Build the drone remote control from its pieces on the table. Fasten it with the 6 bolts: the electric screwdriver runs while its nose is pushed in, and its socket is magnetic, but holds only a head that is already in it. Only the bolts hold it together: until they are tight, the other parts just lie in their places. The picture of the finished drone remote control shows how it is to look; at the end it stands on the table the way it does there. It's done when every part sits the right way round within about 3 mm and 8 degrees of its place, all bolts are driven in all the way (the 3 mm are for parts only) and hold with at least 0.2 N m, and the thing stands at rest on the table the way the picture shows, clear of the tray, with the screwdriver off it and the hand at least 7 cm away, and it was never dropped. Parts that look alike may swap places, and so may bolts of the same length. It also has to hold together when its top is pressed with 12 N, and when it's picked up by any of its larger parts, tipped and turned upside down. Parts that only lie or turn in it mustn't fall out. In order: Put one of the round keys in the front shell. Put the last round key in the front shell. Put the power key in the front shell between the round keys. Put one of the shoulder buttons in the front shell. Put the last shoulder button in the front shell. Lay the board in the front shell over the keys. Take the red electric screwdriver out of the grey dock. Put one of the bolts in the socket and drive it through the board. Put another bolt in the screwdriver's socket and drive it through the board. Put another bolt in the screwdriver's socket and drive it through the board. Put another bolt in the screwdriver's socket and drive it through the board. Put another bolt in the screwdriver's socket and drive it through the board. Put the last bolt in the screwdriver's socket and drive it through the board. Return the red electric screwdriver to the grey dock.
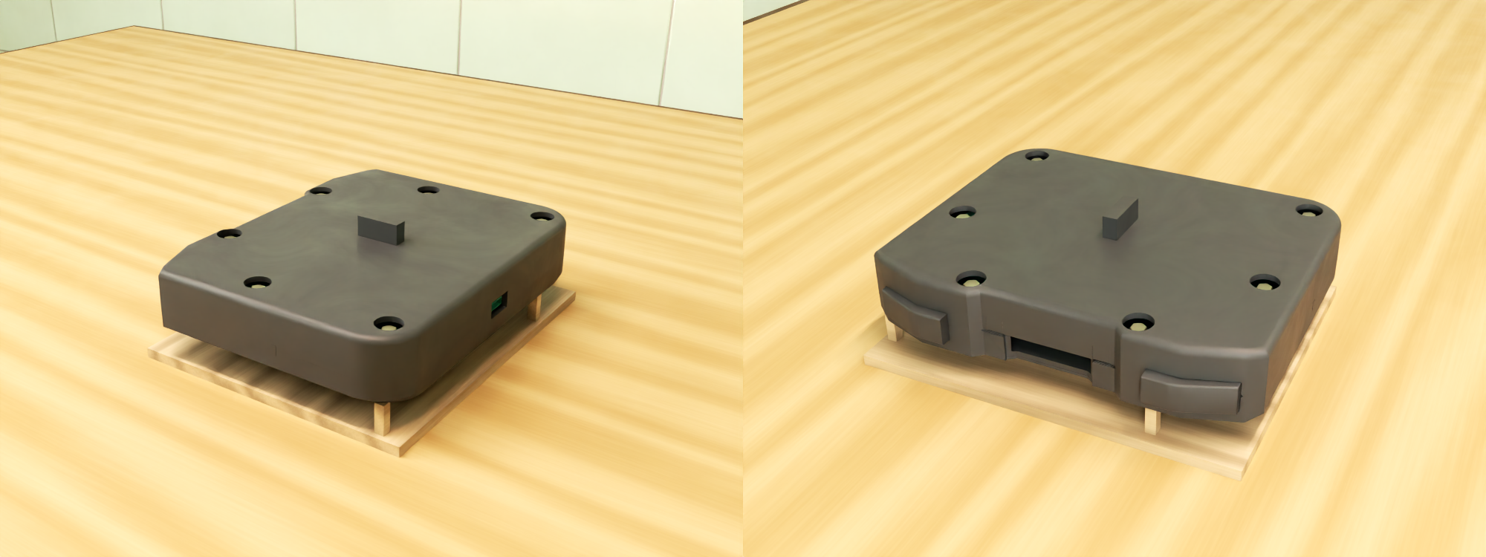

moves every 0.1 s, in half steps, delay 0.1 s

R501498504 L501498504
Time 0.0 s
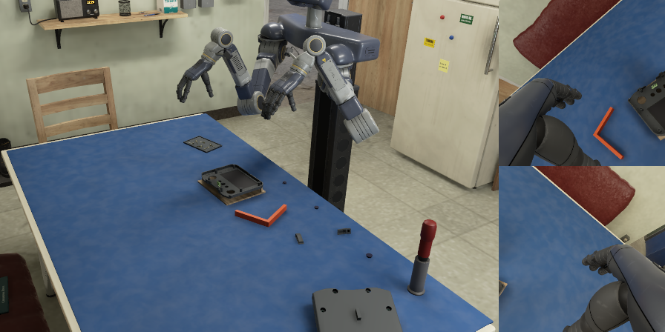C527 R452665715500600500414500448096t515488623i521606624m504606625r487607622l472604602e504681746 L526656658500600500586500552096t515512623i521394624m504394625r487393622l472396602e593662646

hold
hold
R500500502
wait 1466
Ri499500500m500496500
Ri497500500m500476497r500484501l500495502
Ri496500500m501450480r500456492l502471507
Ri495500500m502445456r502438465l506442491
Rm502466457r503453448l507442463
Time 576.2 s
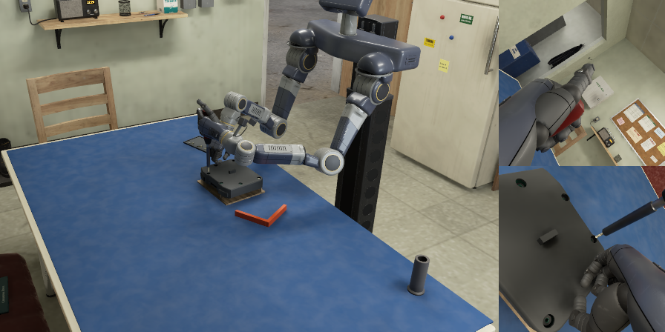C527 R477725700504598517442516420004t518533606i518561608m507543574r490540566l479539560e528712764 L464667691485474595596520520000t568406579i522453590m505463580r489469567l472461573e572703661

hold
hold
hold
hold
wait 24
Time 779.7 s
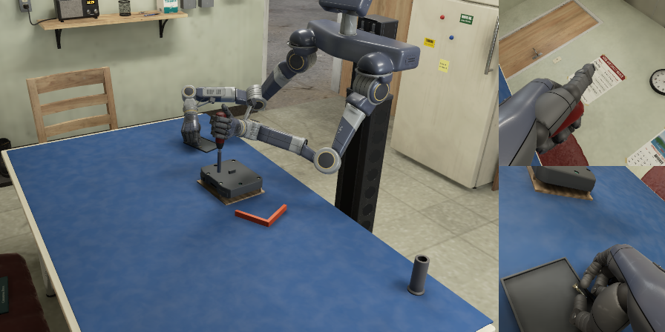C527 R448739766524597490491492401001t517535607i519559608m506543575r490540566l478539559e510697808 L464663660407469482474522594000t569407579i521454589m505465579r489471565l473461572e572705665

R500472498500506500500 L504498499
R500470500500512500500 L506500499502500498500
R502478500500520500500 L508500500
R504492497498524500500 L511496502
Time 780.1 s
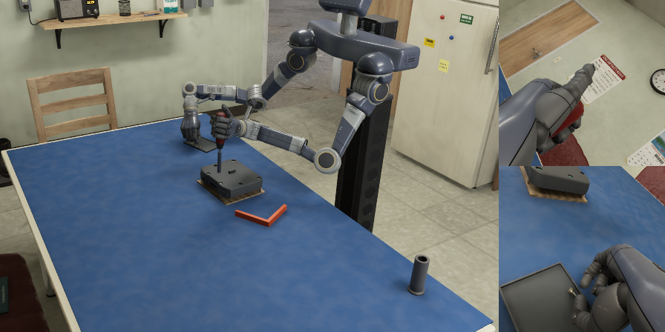C527 R447735766523597489486492401001t517535607i519559608m506543575r490540566l478539559e511698809 L464663660406470482474522594000t569407579i521454589m505465579r489471565l473461572e573705665

R503502495500526500500 L511494502500502500500
R503512493500522500500 L508492500
R503518493500516500500 L508492500
R503520495500508500500
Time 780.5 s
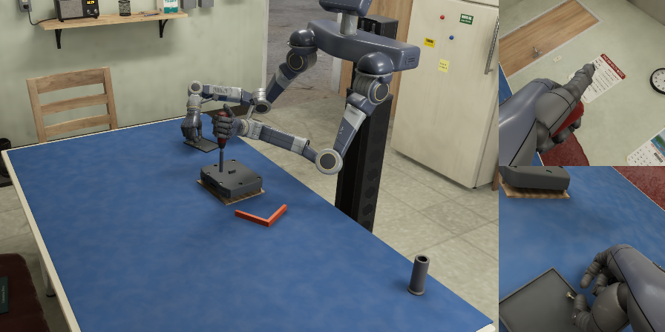C527 R447735765521597484469491405001t517535607i519559608m506543575r490540566l478539559e516702809 L466663661406470482475522594000t569407579i521454589m505465579r489471565l473461572e574706665

R504518499
hold
hold
R502498500
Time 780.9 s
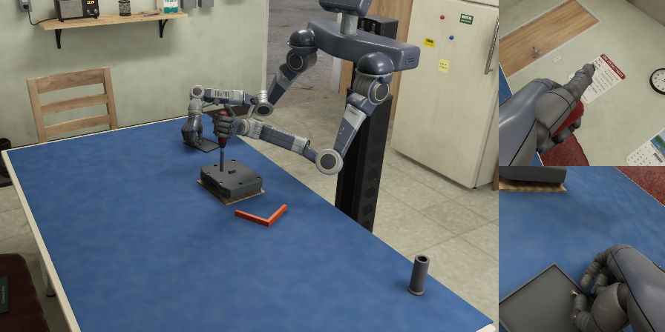C527 R448739765521596484465491407001t517535607i519559608m506543575r490540566l478539559e518704808 L466662661406470482475521594000t569407579i521454589m505465579r489471565l473461572e574706665

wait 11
R504500499
R504502499
R504506499
R502508500
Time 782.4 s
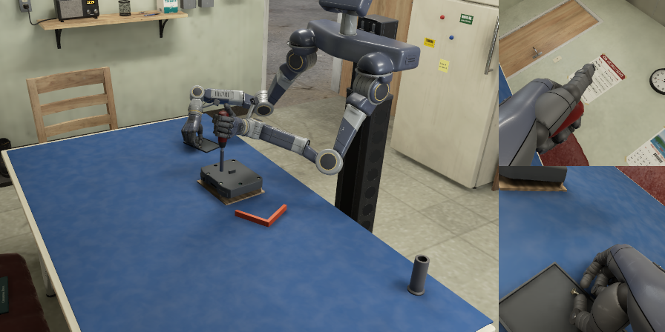C527 R448740765520597484466491407001t517535607i519559608m506543575r490540566l478539559e518704808 L466662661406470482475521594000t569407579i521454589m505465579r489471565l473461572e574706665

R502506500
hold
R504502499
Ri499501500 L504498499
R504500501i499501501
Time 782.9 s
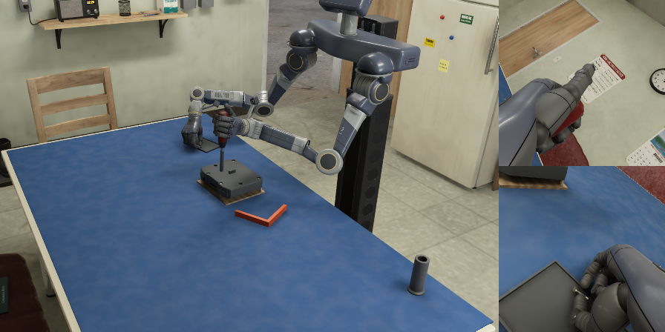C527 R447741764520597484466491407001t517535607i519559607m506543575r490540566l478539559e518704807 L466662661406470482475521594000t569407579i521454589m505465579r489471565l473461572e574706665

R505500505
R505500505
R505502505
R505502505
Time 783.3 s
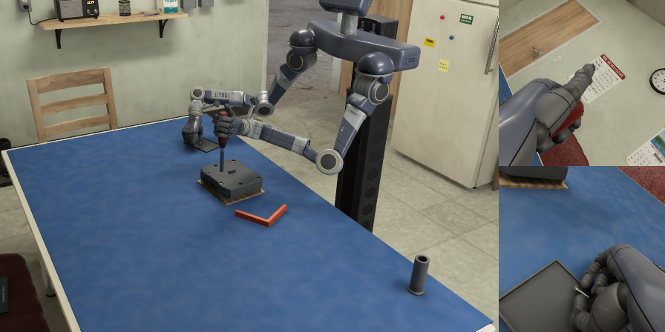C527 R448741765520597484466491407002t517534607i518560608m506543575r490540566l478539559e519704807 L466663661406470482475521594000t569407579i521454589m505465579r489471565l473461572e574706665

R505500507
hold
Rt500503500i500497501
Rt500505499i500495500
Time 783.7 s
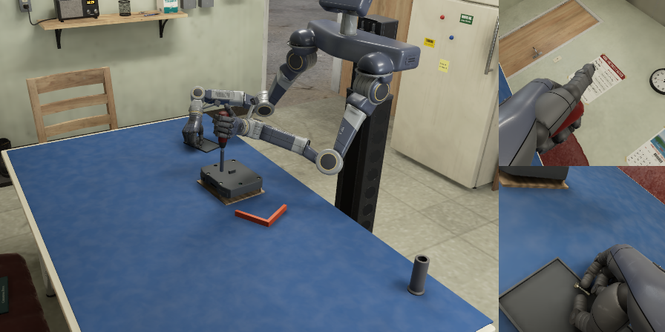C527 R448741766520597484466491406002t517535607i518560608m506543575r490540566l478539559e519704808 L466663661406470482475521594000t569407579i521454589m505465579r489471565l473461572e574706665

Ri501495500
Rt500502500i501494500
Rt500501500i501495499
hold
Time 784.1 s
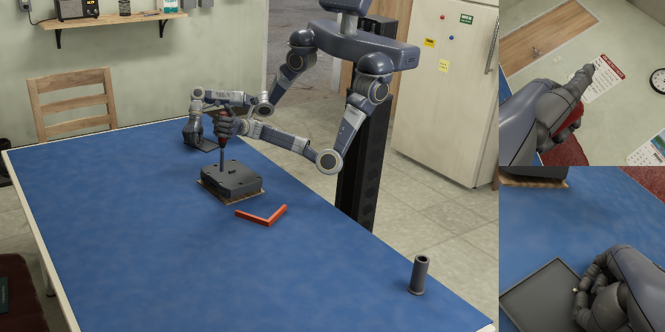C527 R448742766520597484466491406000t517539606i519554608m506543575r490540566l478539559e519704808 L466663661406470482475522594000t569407579i521454589m505465579r489471565l473461572e574706665

R502500500t500502498i500497498m500500499
R502502500t501503497i501496497m500500498r500500498l501500499
Rt501505497i501495497m500500497r500500497l501500498
Ri501494497m500500497
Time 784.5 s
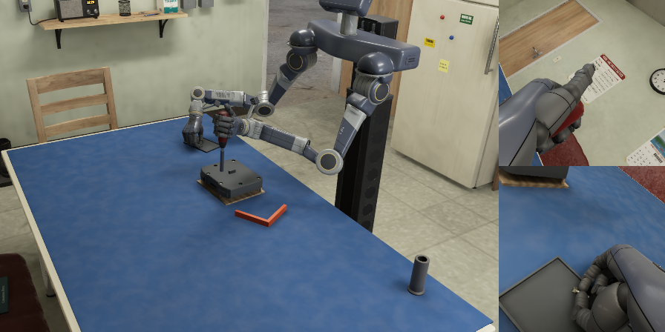C527 R448742766520597484466491407000t518539606i519553608m507543573r490540565l479539559e519704808 L466662661406470482475521594000t569407579i521454589m505465579r489471565l473461572e574706665

R504500499t501506497m500500497r500501498l500501498
Rt501507497i501493497r500501498
hold
Rt501508496i502492496m500500499r500500498l500500499
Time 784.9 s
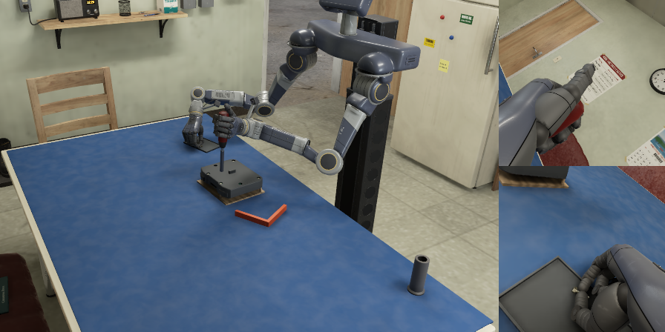C527 R448742766520597484466491407000t518539606i519552608m507543570r490541562l479540556e519704808 L466663661406470482475521594000t569407579i521454589m505465579r489471565l473461572e574706665

Rt501509495i502492495
Ri500492495m500501498l500500499
Rt501510494
Rt502507497i496497498
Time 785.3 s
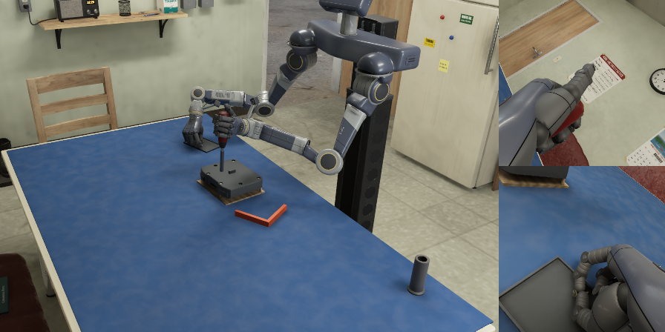C527 R448742766520597484466491407000t517539606i524550607m507544569r490541561l479540555e519704808 L466663661406470482475521594000t569407579i521454589m505465579r489471565l473461572e574706665

Rt502504498i495499499m500500501
Rr500500501l500500501e494526416
Ri499497499m500499502
Rt502504498
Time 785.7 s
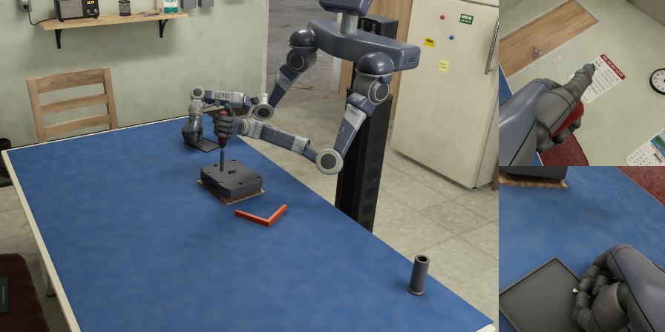C527 R448741766520597483466491407000t517539606i519552608m507544569r490541561l478540556e519706803 L466662661406470482475522594000t569407579i521454589m505465579r489471565l473461572e574706665

Ri501496498
Rt502505497i501495497
Rt501506497
Ri501494497m500501499
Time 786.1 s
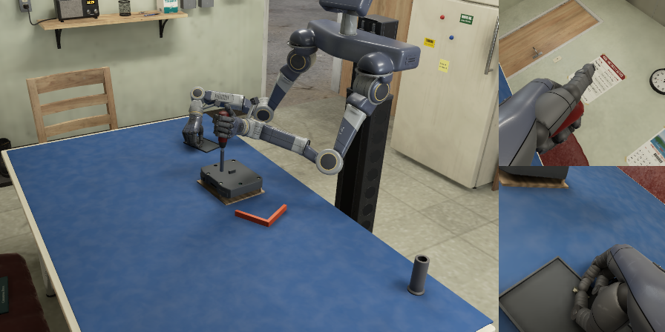C527 R448742766520596483465491407000t518539606i519552608m507543570r490541562l478540556e519708797 L466662661406470482475521594000t569407579i521454589m505465579r489471565l473461572e574706665

Rt501507497
Rt501508496i501493496r500500499l501500499
Ri501492496
Rt501509495i502492495
Ri502491495m500500499
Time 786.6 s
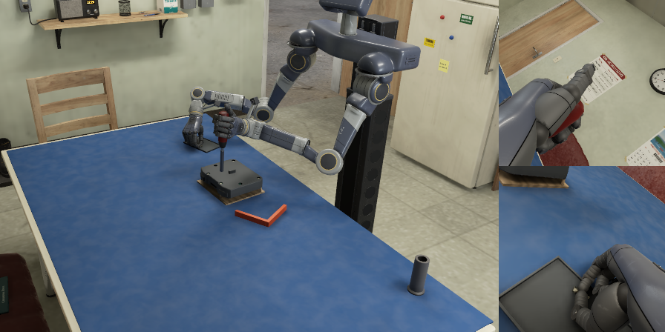C527 R448742766520596483466491407000t518539606i519552608m507544569r490541561l479540555e519708797 L466663661406470482475521594000t569407579i521454589m505465579r489471565l473461572e574706665

Rt501510494i502491494r500501499
Ri502490494l500500499
Rt501511494m500500499
Rt501512493i502489493r500500499
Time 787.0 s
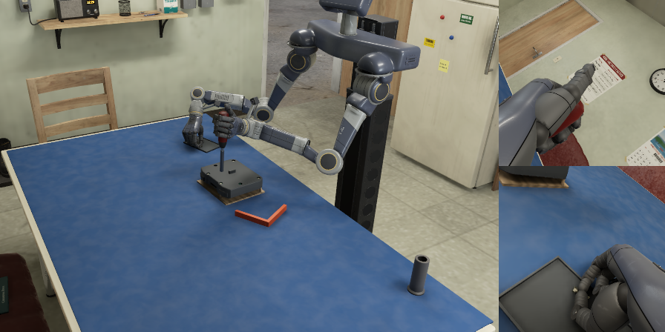C527 R448742766520597484466491407000t518539606i519552608m507544568r490541560l479540555e519708797 L466663661406470482475521594000t569407579i521454589m505465579r489471565l473461572e574706665

Rt502512493
Rt502513492i502488492m500500499
hold
Rt502514491i503487491r500501499l500501499
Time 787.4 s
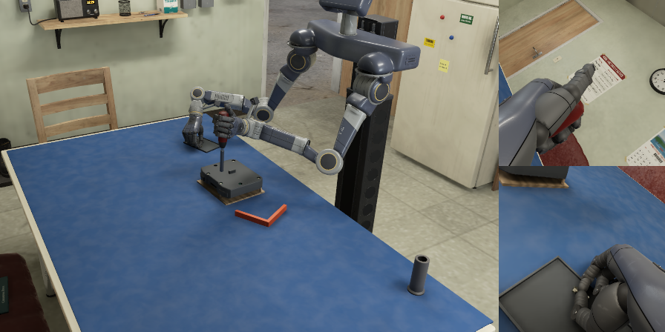C527 R448742766520597484465491407000t518539606i520552608m507544567r490541560l479540554e519708797 L466662661406470482475521594000t569407579i521454589m505465579r489471565l473461572e574706665

Rt502515491m500500499
Ri503486491
R502498498t502516490i503486490r500500499
R502492498i503485490
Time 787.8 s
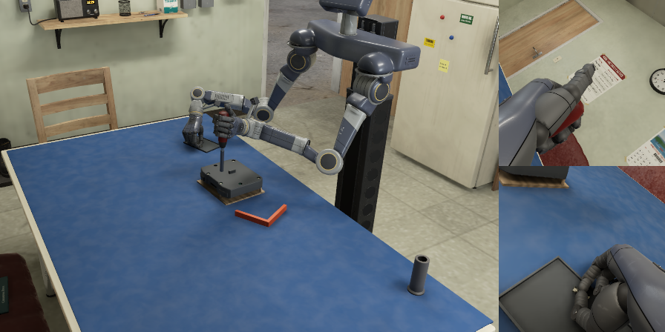C527 R448742766520596484466491407000t518539606i519552608m507544566r490542559l478541553e519708797 L466662661406470482475521594000t569407579i521454589m505465579r489471565l473461572e574706665

R502486498t502517489i503485489m500500499l500500499
R502476500i503484488
R504466501t502518488r499500499
R506460497497500496500i504483487 L503496506
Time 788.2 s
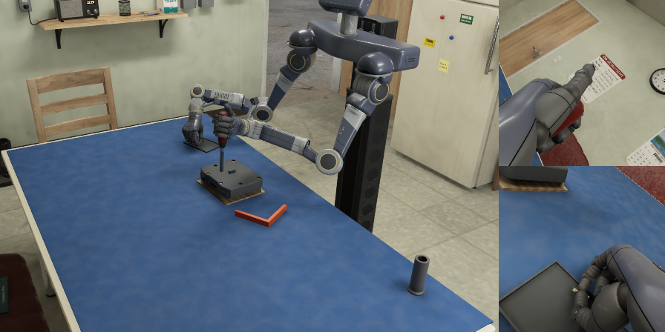C527 R448738766520597484466492406000t518539606i519552608m507544565r490542558l478541552e518707797 L466663661406470482475521594000t569407579i521454589m505465579r489471565l473461572e574706665

R508454488494504491500t503519487m500501499r500501499 L502494512502502500500
R510456478491508485500i504482486 L499492518504504501500
R515466469488510482500t503520486r500501499l500501499 L500490522506506501500
R517476462486510478500i505481485m500500499 L501490526506506501500
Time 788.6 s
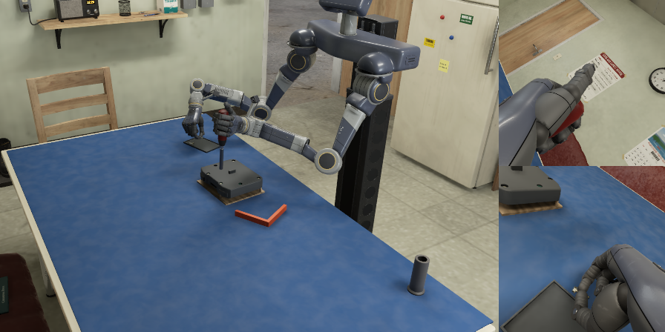C527 R450729762527594478461490408000t518539606i519552608m507545564r490543557l478541552e516706797 L466662664406469484477519595000t569407579i521454589m505465579r489471565l473461572e574706666

R521480459483512477500t503521485 L499490529504506501500
R521484459485514474500i505480484r500500499 L500490531504506501500e484494503
R519490462485514476500 L500490531506506501500
R518494464483512477500 L500492531507506503500
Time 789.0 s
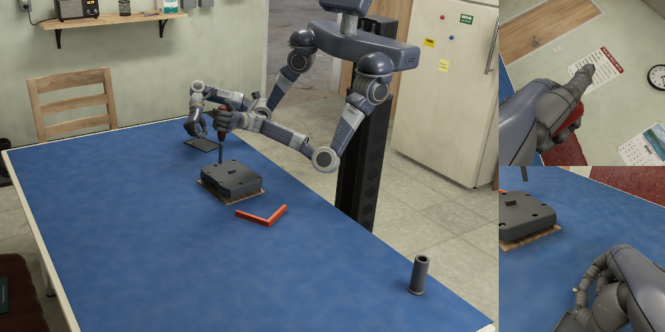C527 R454725753541584464450488414000t518540606i519552608m507545563r490543556l478542551e517707794 L465660671406469486481515597000t569407579i521454589m505465579r489471565l473461572e572705668

R518494464483512477500 L502492530507506503500
R518492464483512475500 L504492530506506501500
R519494462483512475500m500500499 L501492528506508501500
R519496462485514476500 L499492529506508501500
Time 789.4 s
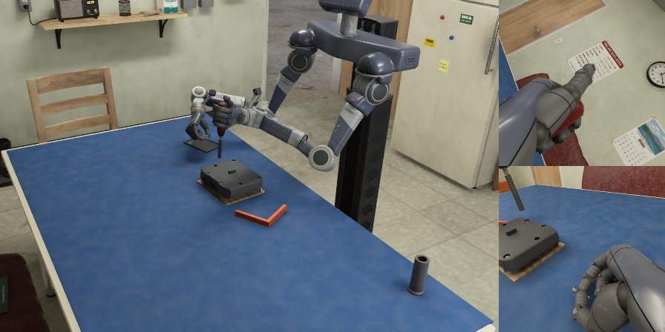C527 R458724745551570450440487421000t518540606i519552608m507545563r490543556l478542551e520710791 L465659677406467489485510598000t569407579i521454589m505465579r489471565l473461572e569705670

R521498461485514476500 L497490529506506501500
R519498462483512477500 L497490529506506501500
R517498460483512477500 L500490531505506503500
R519496458485512476500 L502492532505506503500e487492507
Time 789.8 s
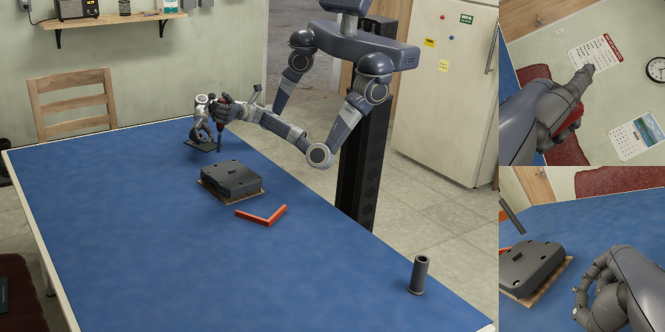C527 R462723736557553437431490428000t518540606i519552608m507545562r490543556l478542551e524712787 L464657684406466493490505599000t569407579i521454589m505465579r489471565l473461572e567704672

R519496460485512476500 L502494532506506501500
R519498460483512477500 L502494532506508501500
R521500459483514477500 L500494531506508501500
R523500457483514475500 L498494531506508501500
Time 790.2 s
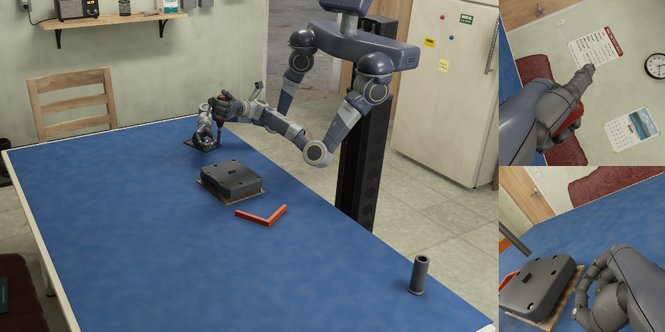C527 R465722726559535427423495436000t518540606i519552608m507545562r490543556l478542551e530715784 L464656691406465496496501600000t569407579i521454589m505465579r489471565l473461572e565703674

R523500457485512474500 L498498531506506501500
R523500459486510478500 L497500529504506501500
R522500463486510482500 L499502527504506501500
R517500472489508486500 L500510522504504501500
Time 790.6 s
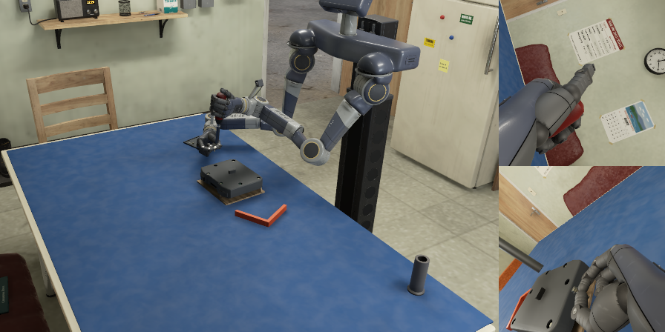C527 R470721717557515419418502443000t518540606i519552608m507545562r490543556l478542551e538717782 L463656698407463499501497600000t569407579i521454589m505465579r489471565l473461572e563702678

R513500481494506489500 L499522518e497498505
R506500489497504494500 L501528514502502500500
R503500495 L501526508
R502498500500500500500 L501518504
